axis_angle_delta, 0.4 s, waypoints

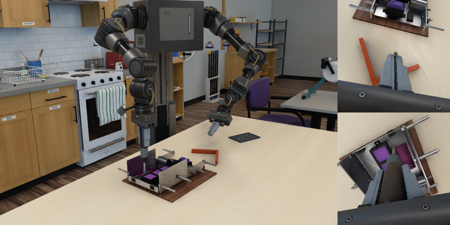R 577 -428 174, 0 0 -100, -99 -11 0, 30. L 476 -26 108, 27 -75 -60, -94 -34 0, 2. Base. Camera 1646 -928 602, -84 48 -26, 50 87 -2

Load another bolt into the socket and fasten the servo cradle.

right position: -0.2 0.0 1.4; rotation: 0.59 0.81 0.00 0.4; gripper: 0.0
left position: 0.1 0.0 0.0; rotation: 0.26 0.87 0.42 0.2; gripper: 0.0
base: 0.0 0.0 0.0
